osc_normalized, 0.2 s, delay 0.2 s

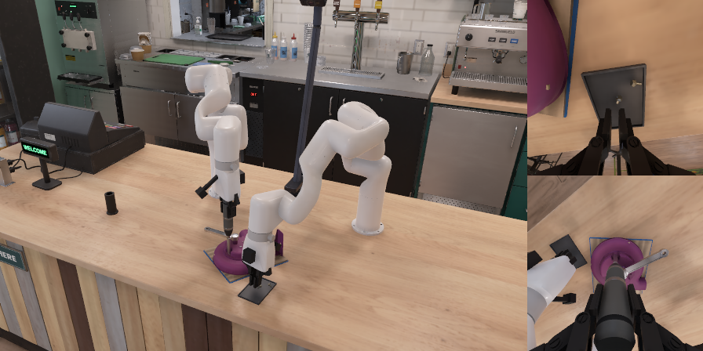R 504 -42 230, 0 0 -100, -52 -85 0, 32. L 582 94 47, 14 -3 -99, 24 97 0, 10. Camera 1584 590 962, -81 -38 -44, -43 90 0

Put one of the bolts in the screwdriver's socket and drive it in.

[0.008, 0.001, 0.000, 0.000, 0.011, 0.001, 0.99, 0.000, 0.000, 0.000, 0.000, 0.000, 0.000, 0.78]
